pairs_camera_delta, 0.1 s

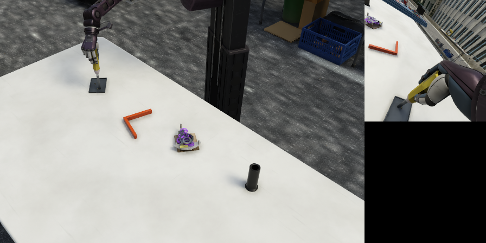R -392 -273 1804, 6 82 57, -14 57 -81, 21, tips 13 13 104, 20 45 105, 5 47 105, -8 36 47, -18 35 42. Base. Camera 1164, 1 -75 -66

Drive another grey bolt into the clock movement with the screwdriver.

position x=-5 y=+3 z=-6 rotation rx=+0.0 ry=-0.1 rz=+0.1 grip=-15 thumb thumb_x=+0 thumb_y=+13 thumb_z=-2 index index_x=+0 index_y=-2 index_z=-1 middle middle_x=-1 middle_y=-9 middle_z=-4 ring ring_x=+0 ring_y=+0 ring_z=+0 little little_x=+0 little_y=-1 little_z=+1 | base forward=+0 left=+0 turn_left=+0.0
